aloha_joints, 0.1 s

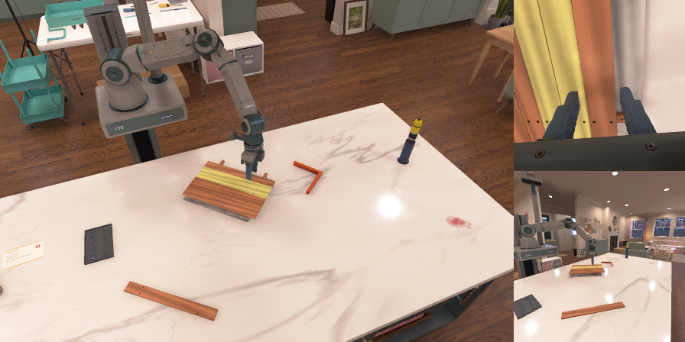R joints -71 73 -49 81 -125 -50 146, 523 378 62, 9 -9 -99, -68 72 -13, 44. Torso joints 592. Base. Camera 1443 33 1047, -66 26 -70, 38 92 -1
[-1.238, 1.274, -0.864, 1.421, -2.182, -0.881, 2.541, 0.40, 0.592, 0.000, 0.000, 0.000]

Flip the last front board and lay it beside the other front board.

[-1.249, 1.242, -0.886, 1.431, -2.200, -0.910, 2.544, 0.40, 0.592, 0.000, 0.000, 0.000]
